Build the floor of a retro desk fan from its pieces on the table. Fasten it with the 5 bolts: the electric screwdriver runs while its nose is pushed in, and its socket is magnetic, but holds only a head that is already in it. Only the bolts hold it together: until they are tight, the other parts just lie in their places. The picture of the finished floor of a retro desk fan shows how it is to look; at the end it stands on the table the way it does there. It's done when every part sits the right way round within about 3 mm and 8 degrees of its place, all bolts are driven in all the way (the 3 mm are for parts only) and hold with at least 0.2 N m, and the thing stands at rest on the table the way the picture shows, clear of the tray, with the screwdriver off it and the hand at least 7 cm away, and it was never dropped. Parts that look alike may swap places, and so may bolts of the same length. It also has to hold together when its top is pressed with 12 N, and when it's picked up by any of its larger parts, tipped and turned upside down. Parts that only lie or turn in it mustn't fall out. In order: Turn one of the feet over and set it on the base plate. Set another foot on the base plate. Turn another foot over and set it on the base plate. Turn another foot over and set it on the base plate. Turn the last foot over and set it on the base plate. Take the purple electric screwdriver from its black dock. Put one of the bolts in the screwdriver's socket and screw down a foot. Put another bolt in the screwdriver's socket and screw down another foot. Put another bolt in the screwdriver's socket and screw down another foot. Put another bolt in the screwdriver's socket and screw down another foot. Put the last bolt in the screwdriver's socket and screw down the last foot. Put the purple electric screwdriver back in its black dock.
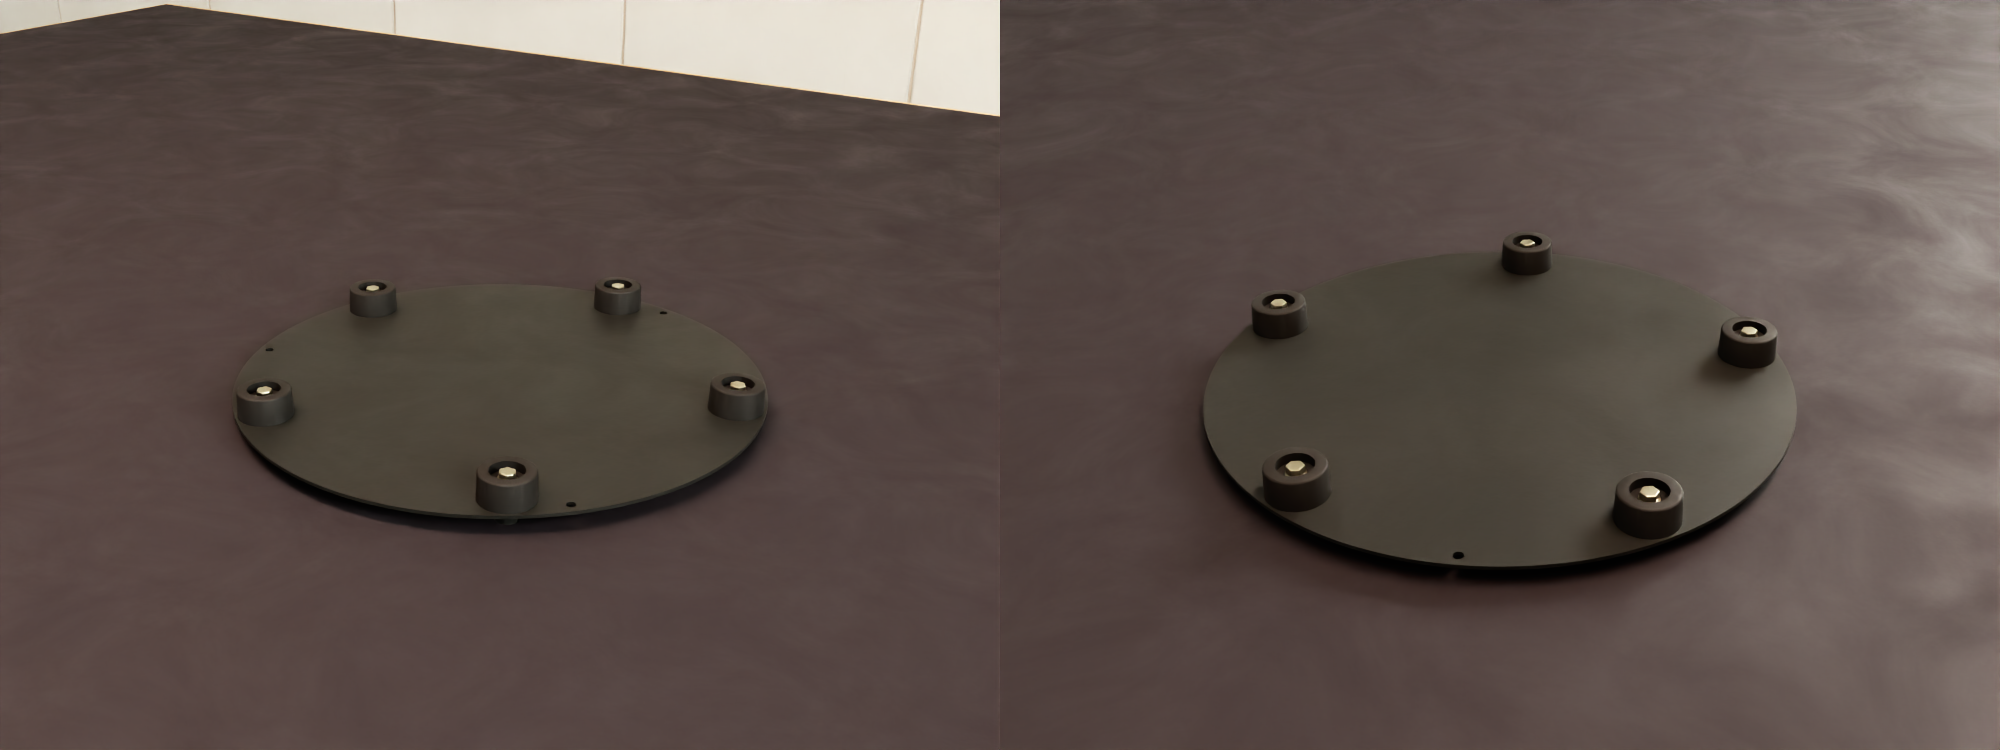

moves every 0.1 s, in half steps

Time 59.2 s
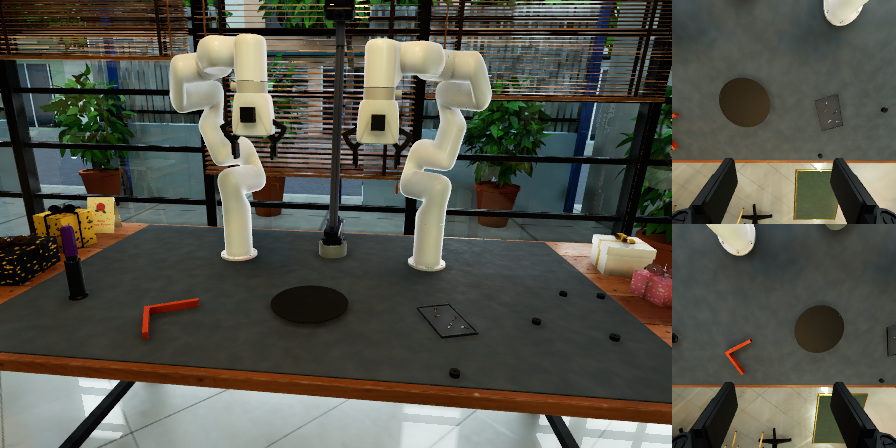C515 R448529516500600500599500489089e393488603 L525532504500600500599500489089e594486583

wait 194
R500500500500500500460 L500500500500500500460
R498504496500506497460 L504508493500494500460
R495510490500514494460 L510520482500482500460
R487520484501526490460 L518540463500466500460
R483528477503540484460 L526554448500452500460
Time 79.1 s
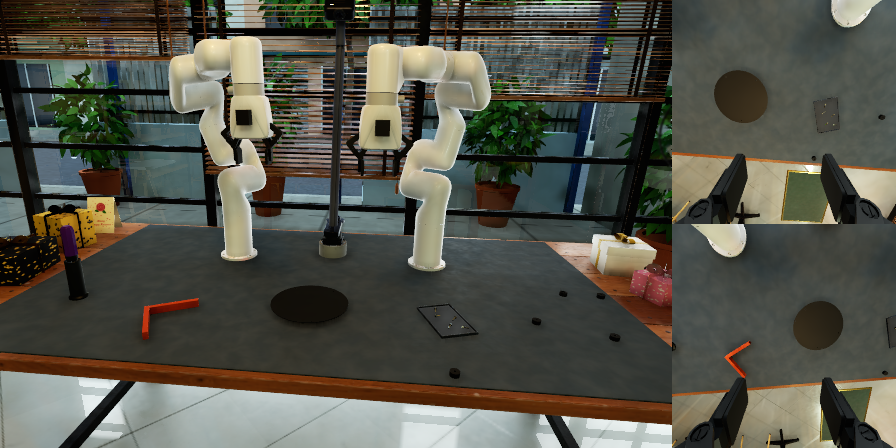C515 R447531514504600500598496479068e392489604 L527536500500600500600500503069e593485583

R478536471504550480460 L532568438500442500464
R476538469505554478466 L533570434499438502500
R475540468505554478500 L534572429500436500500
R476538469508552478500 L533568431500438500500
R476538466510554477500 L534568429497438500500
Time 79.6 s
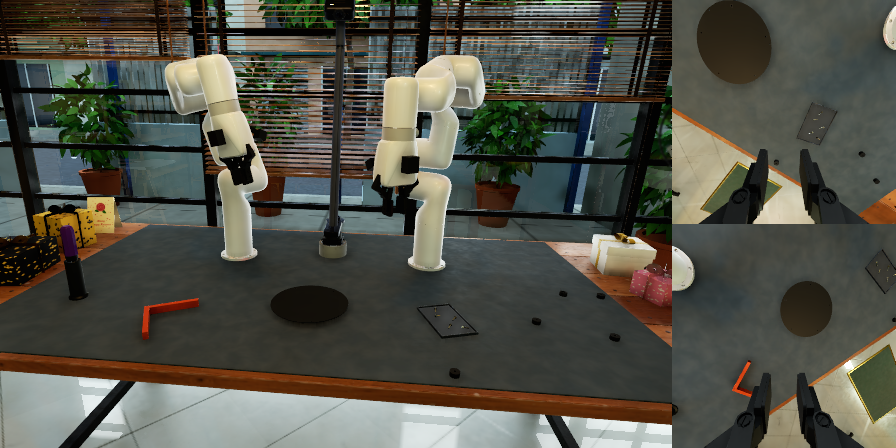C515 R441541506523597500574483435024e393489607 L536555482500600501582499557033e585484576

R475538465511554478500 L534568429497438500500
R475538468514552478500 L534572432499436502500
R475538468517552477500 L537576429499434502500
R475536468518550476500 L531572429497438500500
R473536467519550474500 L533570428498436499500
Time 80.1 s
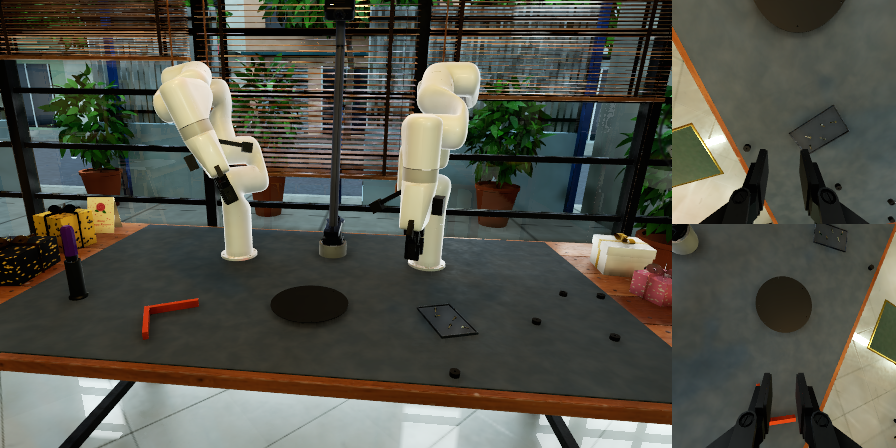C515 R434552497542591497529484406024e396488604 L545574463500600501536499593033e576485561

R475532468520546477500 L533566428497436500500
R479532472518542482500 L531568429497438500500
R483526477516532485500 L531570429499438502500
R487518484510522488500 L529568430499438502500
R493510489507514492500 L534568426498436499500
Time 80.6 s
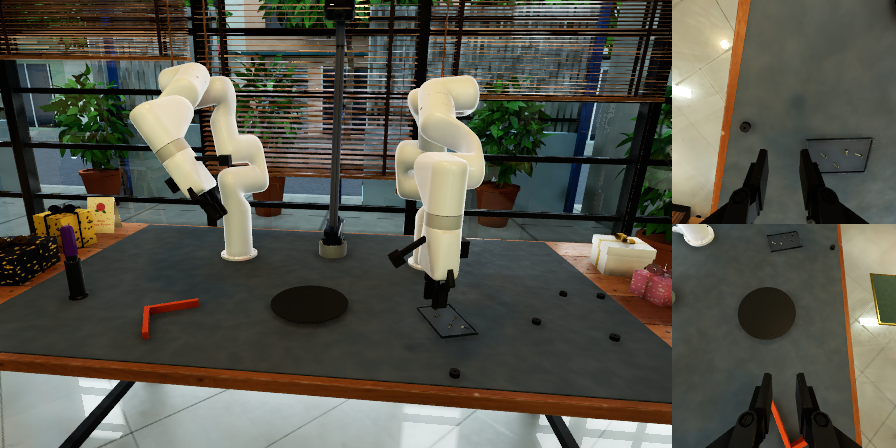C515 R429559490555584495495497400024e400486598 L553591446500600501482499598033e567493542

R497508495504508495500 L534570426498438499500
R498504496503504497500 L532570432497440500500e473556433
L528566442497448500500
L517556459497464500500
L510544479499482502500
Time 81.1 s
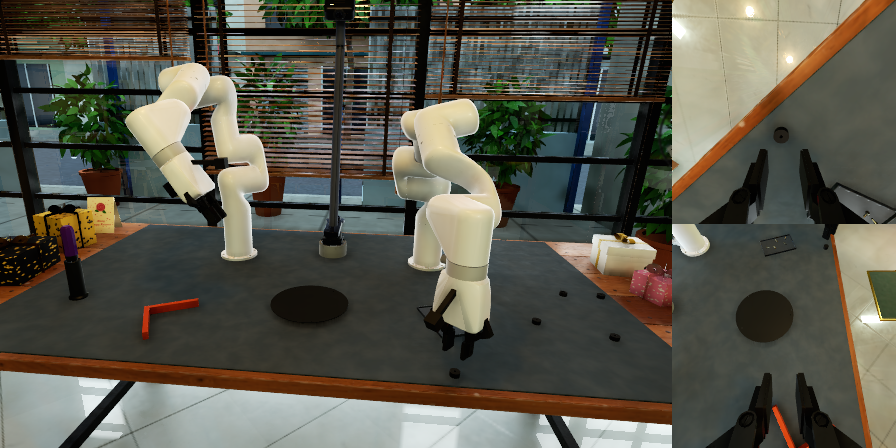C515 R429560489557582494489500401024e401486596 L562611428500600500432500574033e561507525

L499530492499494502500
L498520499
L500508500
hold
hold
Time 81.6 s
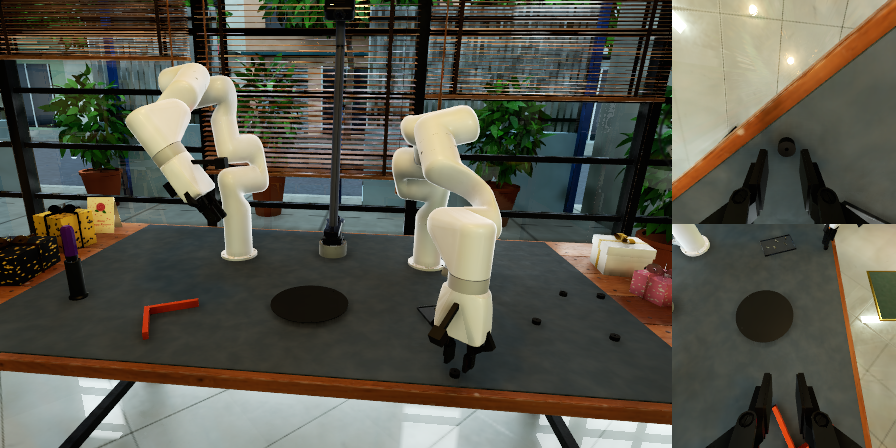C515 R429560489557582494489500401024e401486596 L562616427500600500430500572033e561509523

hold
hold
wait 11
L500502500
L497510500
L493518502
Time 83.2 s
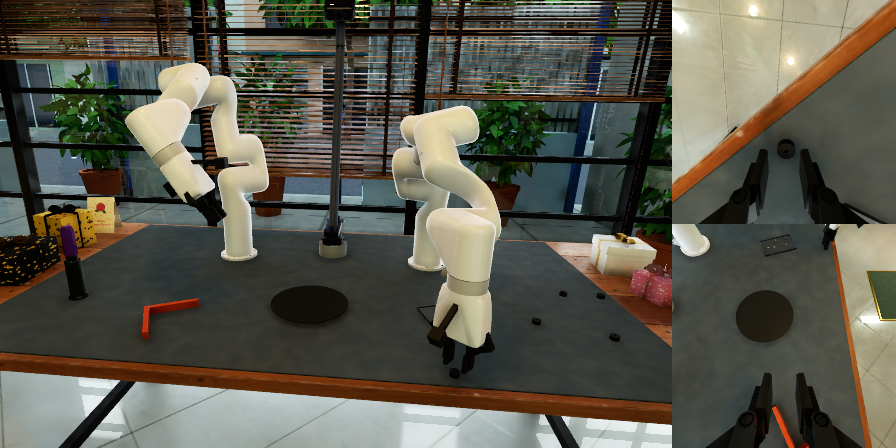C515 R429560489557582494489500401024e401486596 L562616427500600500430500572033e561509522

L495522503
L497516500
L500512500
L500508500
L500506500
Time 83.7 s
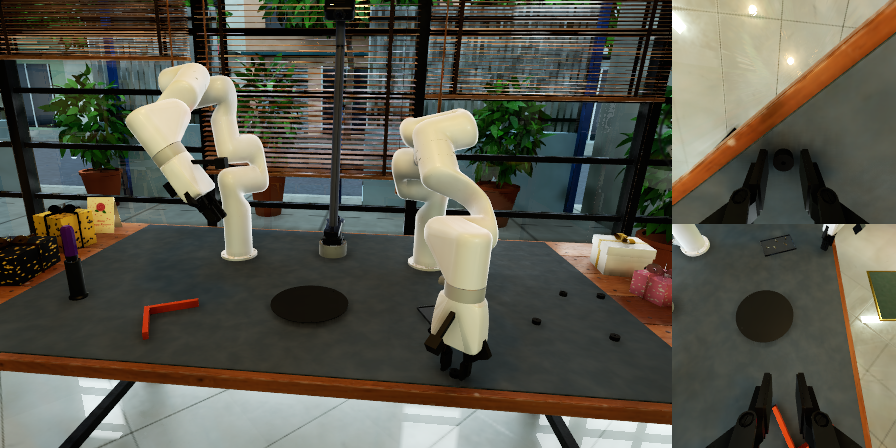C515 R429560489557582494489500401024e401486596 L561621427500600500431500572033e560511521

hold
L500500500
L500498500500500500467
hold
hold
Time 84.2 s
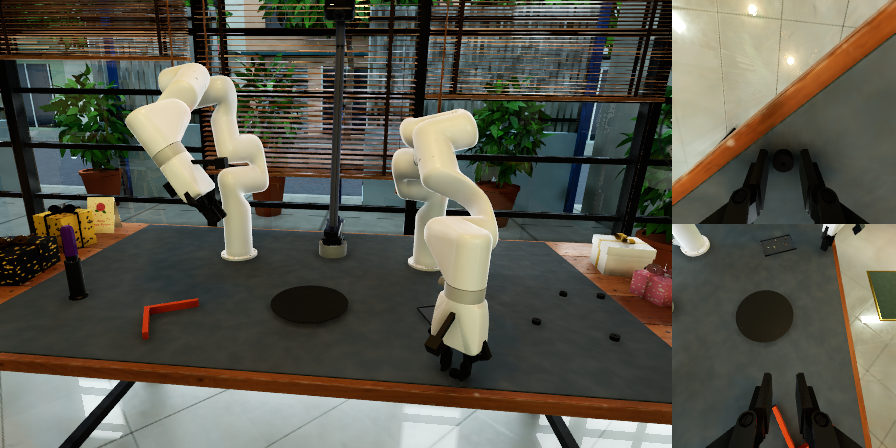C515 R429560489557582494489500401024e401486596 L561621427500600500431500572031e560511521

hold
hold
hold
hold
hold
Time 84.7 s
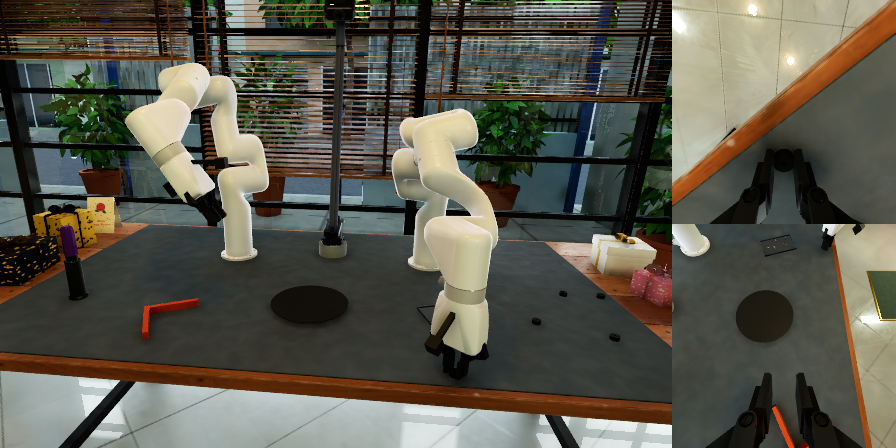C515 R429560489557582494489500401024e401486596 L561621427500600500431500572020e560511521

hold
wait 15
R504496498497502497500 L500488500
R511490496497504492500 L499468502
R521484494493508484500 L479450509503498508500
R531480492490512475500 L455446525512496520500
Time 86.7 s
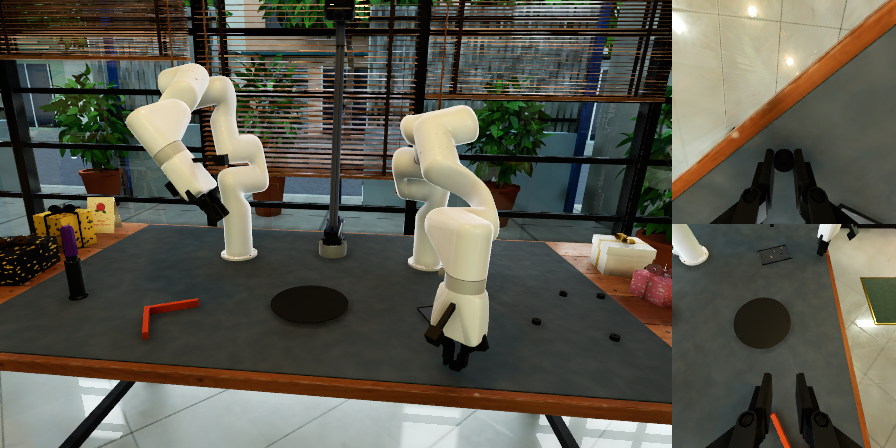C515 R431558488562578490486498401024e399486598 L560615428497600501430498571020e561508523

R535482490488514471500e466512524 L439444535517494530500
R539488491488514468500 L435440536520492533500
R542494491487516466500 L431440538521492534500
R542496491489514464500 L428444538523492535500
R538496490489514464500 L430448535521492534500
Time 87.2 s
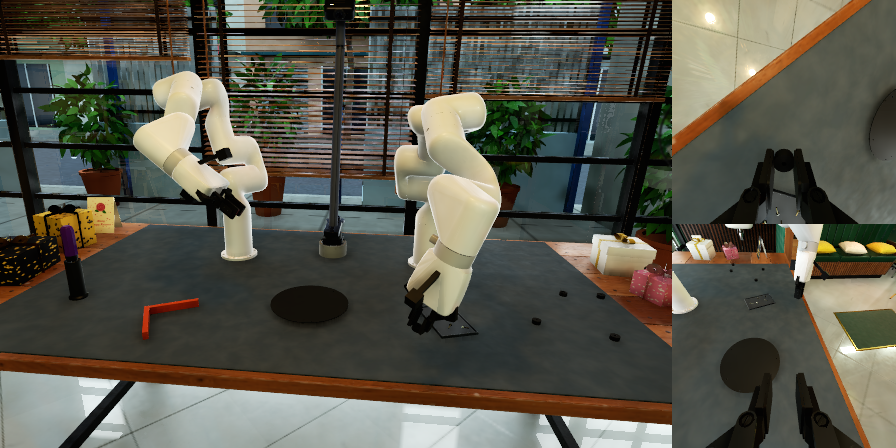C515 R441555486578558475474494404024e391489602 L544601437472595514430470565020e566503527

R538492490487514463500 L432450534521492534500
R539492491489512464500 L428448535523492535500e506496502
R539490491489510464500 L429448540523494535500
R539488491489510464500 L429446537521494534500
R539486491489510464500 L432446537524494534500
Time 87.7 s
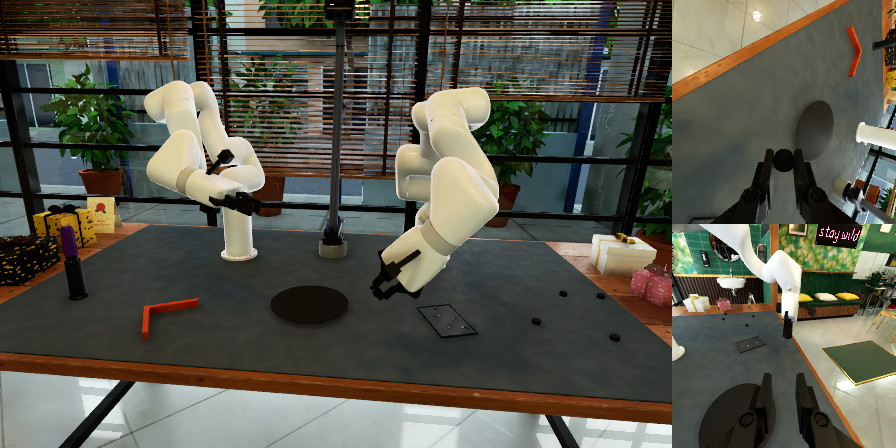C515 R452552483590522461461496408024e382492599 L523586448441575529442435549020e568501529

R543488490492508467500 L433448538524494534500
R546490487492506469500 L432446537524494534500
R541494485496504480500 L432446537524496534500
R533498483 L431444538525496532500
R527500487498502499500 L433442535525496532500
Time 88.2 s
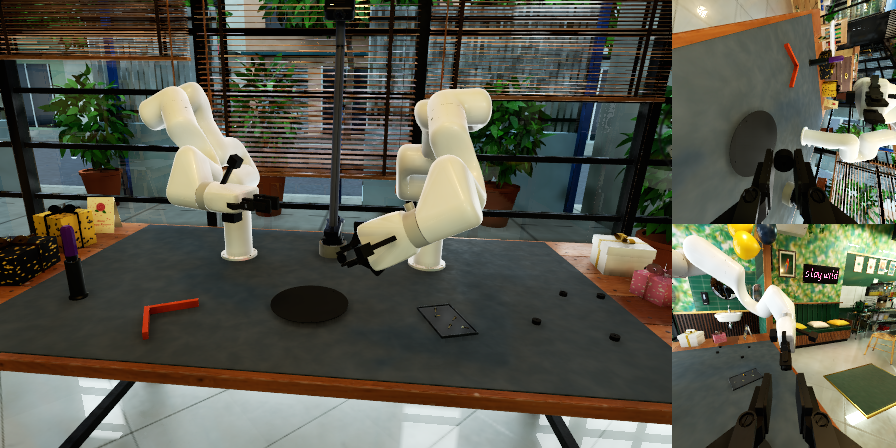C515 R463550479590500457457500410024e380493589 L504571458421547540463412530020e570500529

R516500490 L430442535524496534500
R508502497 L432446537525496532500
L433446535525496532500
L439448532522498529500
L443454530522498527500
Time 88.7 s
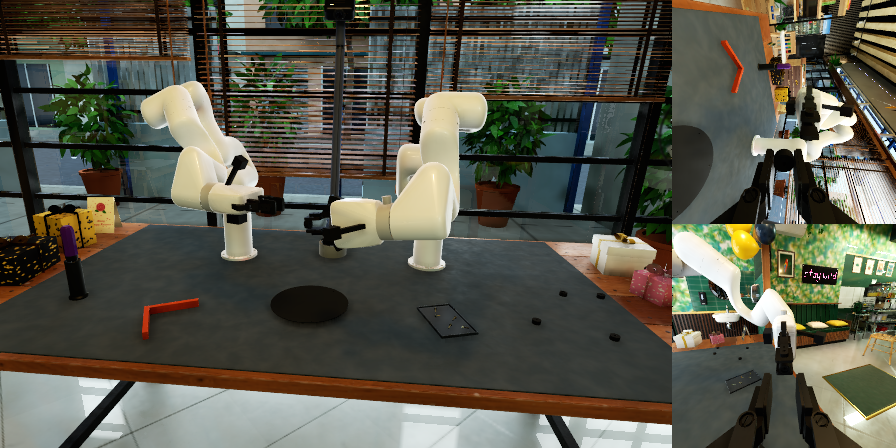C515 R466550478590500456456500410024e382493587 L486556467411513544489401508020e570500530

L452466525517498520500
L465480520510500513500
L475490510
L484498507
L492500503
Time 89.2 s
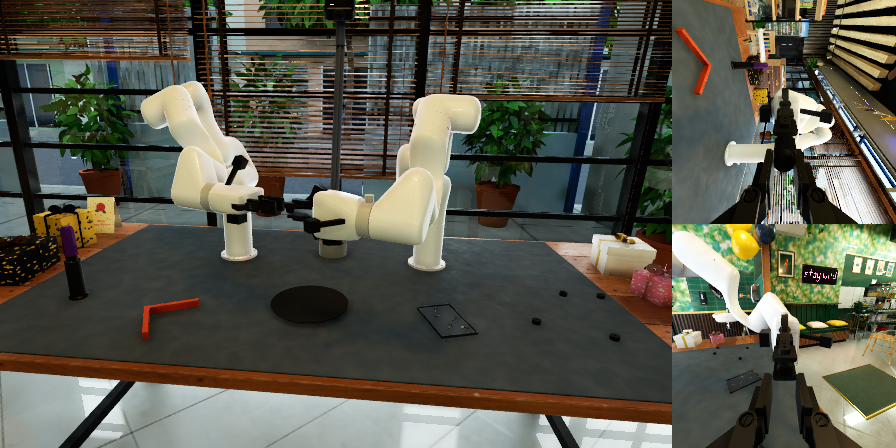C515 R466550478590500456456500410024e382493587 L477551472410500544500400500020e568500530

L496500502500498500500
hold
hold
hold
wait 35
R503500497
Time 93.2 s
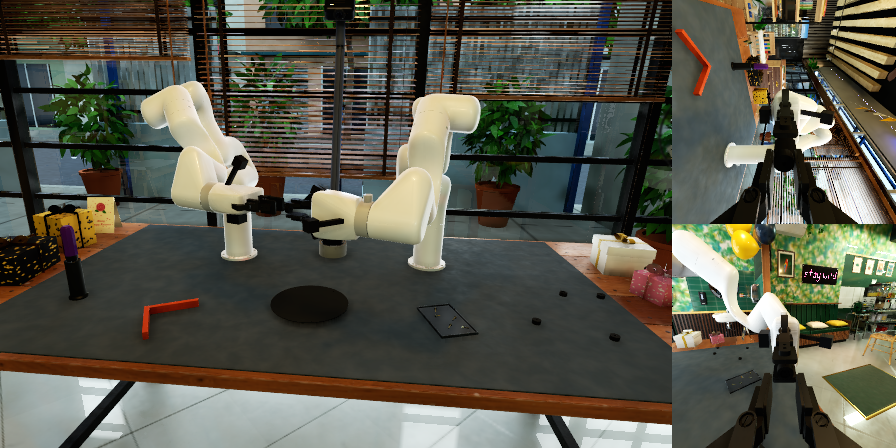C515 R466550478590500456456500410024e382493587 L477551472410500544500400500020e568500531

R507500495
R510500495e499502489
R510502495
R508502494
R511502493
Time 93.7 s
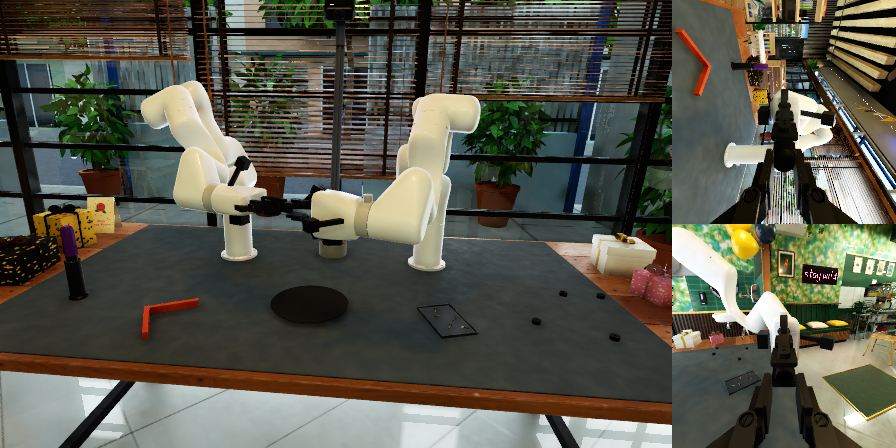C515 R468550476590500456456500410024e383493584 L477551472410500544500400500020e568500531

R511500493
R510500495
R507500495
R505498497
R507498498
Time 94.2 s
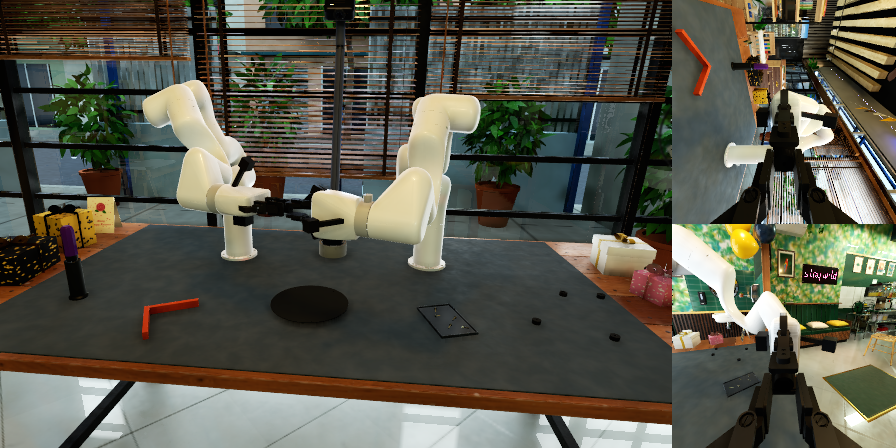C515 R470550475590500456456500410024e385492582 L477551472410500544500400500020e568500531

hold
R504502498
R504500498
R506500500
R504498498 L500500500
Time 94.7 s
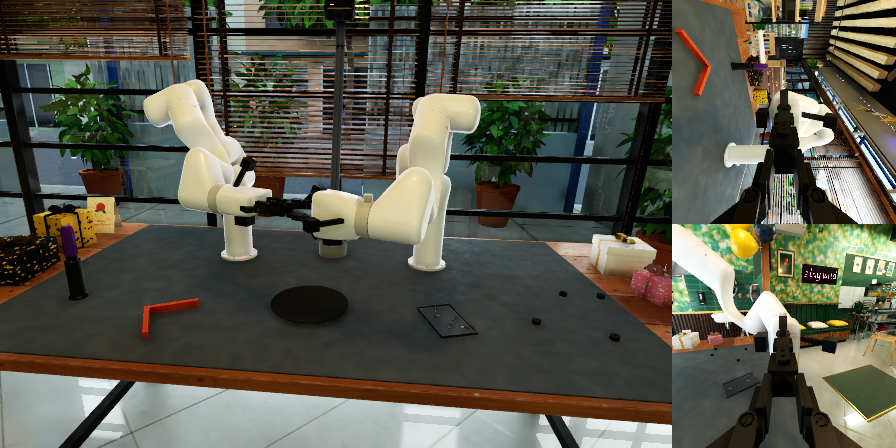C515 R471550475590500456456500410024e385492582 L477551472410500544500400500020e568500531

R500500500 L500500500
hold
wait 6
R499498502
R499498502500500500476
hold
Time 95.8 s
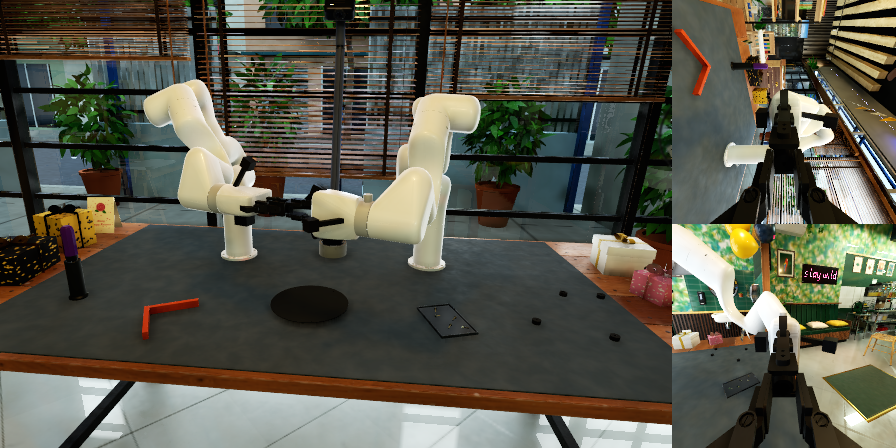C515 R471550475590500456456500410024e385492582 L477550472410500544500400500020e568500531

hold
hold
hold
hold
hold
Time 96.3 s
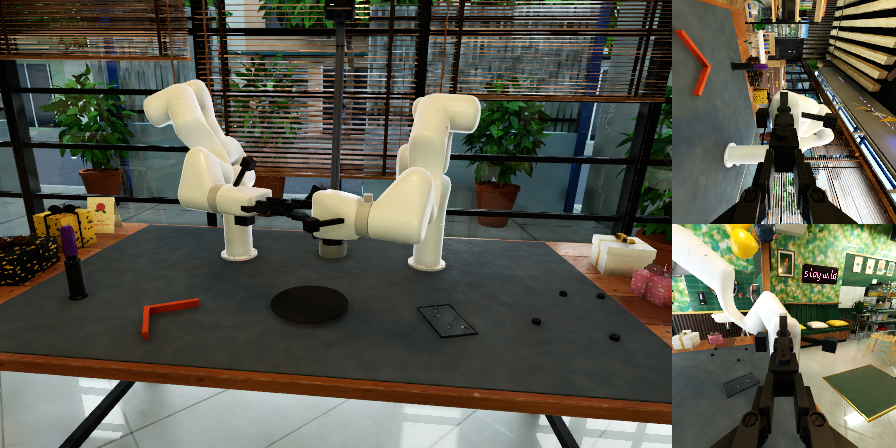C515 R471550475590500456456500410020e385492582 L477550472410500544500400500020e568500531

hold
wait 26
L500500500500500500515
L500500500500500500513
hold
hold
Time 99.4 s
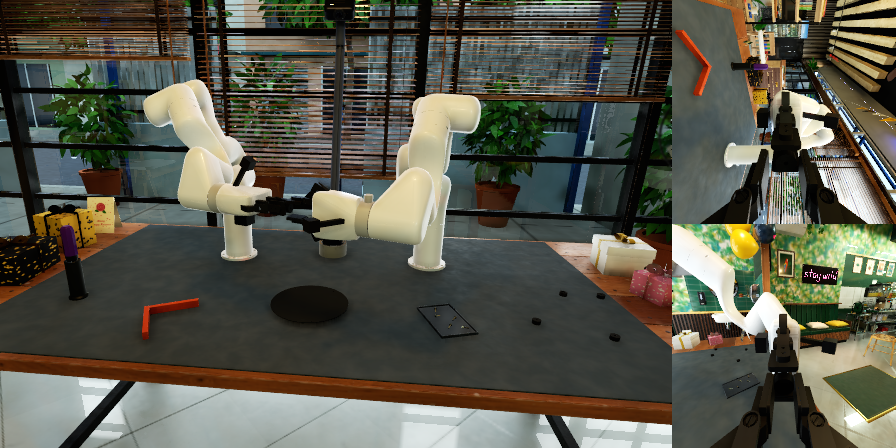C515 R471550475590500456456500410019e385492582 L477551472410500544500400500034e568500531

hold
hold
hold
L514500493
L530502486
L555506479497500497500
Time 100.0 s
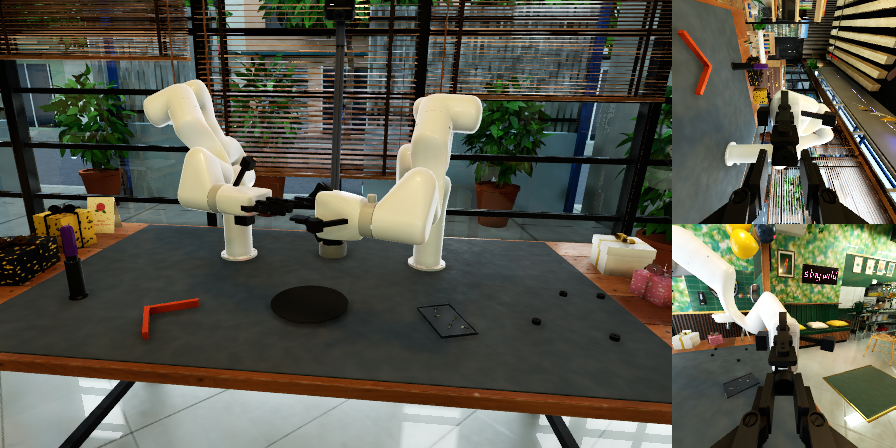C515 R471550475590500456456500410019e385492582 L480551470410500543500400500033e569500530

R499500502 L572508483495502496500
R490504505502500501500 L586516498489500491500
R480508512503500505500 L595528515483500486500
R480520514510500513500 L593530527482504484500
R490534515515500523500 L594534528480504483500
